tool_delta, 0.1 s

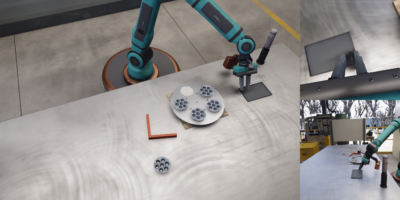R 497 1016 901, 12 87 -47, -97 1 -24, 22. Base. Camera 1046, 0 78 63, 100 0 0

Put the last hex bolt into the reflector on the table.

R499499501500500499490 B500500500
